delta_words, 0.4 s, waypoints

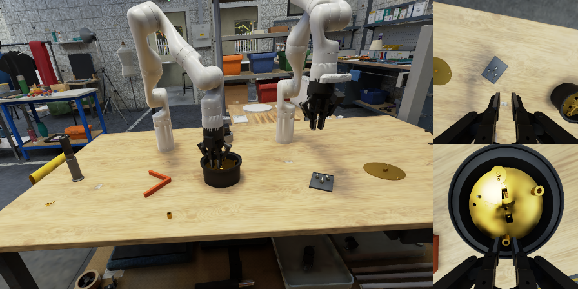R -30 398 754, 0 100 0, 93 0 -36, 20. L 323 251 717, 0 100 -1, -98 0 -17, 20. Camera 501, -3 40 92, 100 7 0

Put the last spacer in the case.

R left 34 up 19 near 41 cw 9 open 9 L right 0
